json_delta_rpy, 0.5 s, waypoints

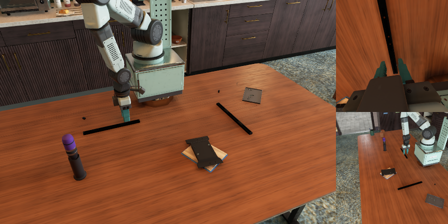R 181 -208 813, 0 0 -100, -100 0 0, 35. Camera 1099 -329 1505, -76 28 -59, 35 94 -1

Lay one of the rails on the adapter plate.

{"arm": {"position": {"x": -0.9, "y": 0.2, "z": -10.3}, "rotation": {"roll": 0.0, "pitch": 0.0, "yaw": -0.5}, "grip": 0.36}}
